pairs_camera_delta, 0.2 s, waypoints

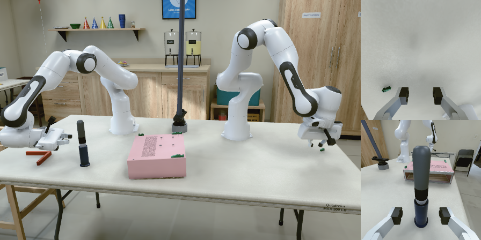R -525 89 1366, 98 2 18, 16 29 -94, 59. L 652 118 1407, -8 90 42, -99 -2 -15, 39. Camera 617, -1 -96 -29

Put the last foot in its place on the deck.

R: position x=+0 y=+0 z=+0 | L: position x=+45 y=-2 z=+27 rotation rx=+1.3 ry=-7.0 rz=-3.0
